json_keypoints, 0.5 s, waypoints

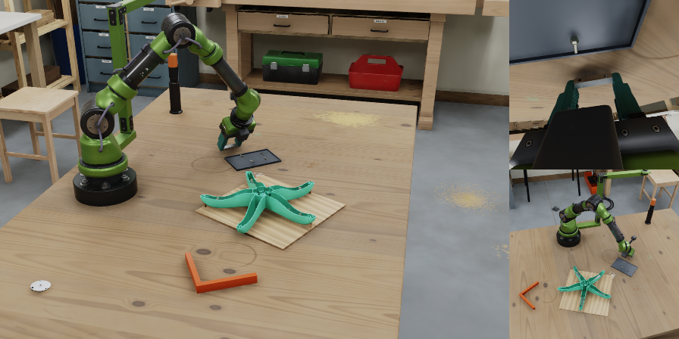R 249 351 24, -41 41 -82, -71 -70 0, 51. Camera 788 -1380 809, -23 87 -44, 97 25 -1
{"arm": {"points": [298.2, 302.1, 121.9, 274.2, 376.1, 23.9, 223.9, 326.1, 24.2]}}

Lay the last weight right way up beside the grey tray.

{"arm": {"points": [320.4, 279.7, 94.3, 275.1, 371.2, 23.5, 229.2, 325.6, 23.5]}}
